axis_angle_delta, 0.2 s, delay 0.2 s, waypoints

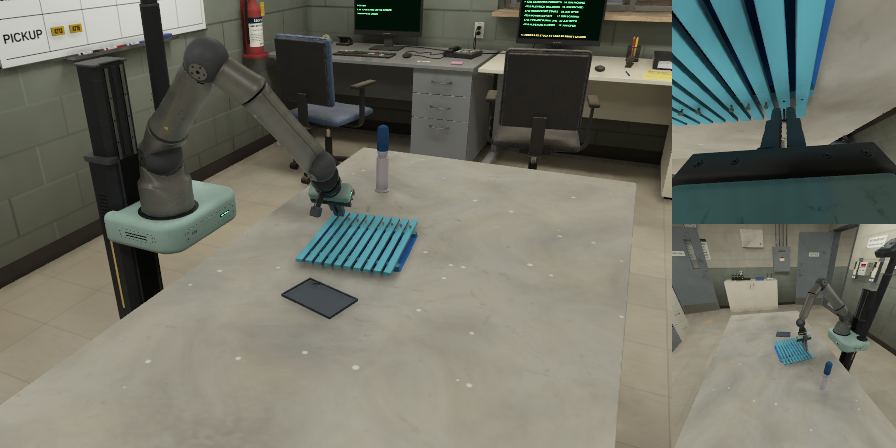R 476 195 54, -7 60 -80, -99 -12 -1, 6. Base. Camera 1154 -1168 725, -41 81 -42, 90 44 -2

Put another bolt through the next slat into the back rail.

position: 0.0 0.0 -0.4; rotation: -0.82 -0.28 -0.50 0.2; gripper: 0.0
base: 0.0 -0.1 0.0
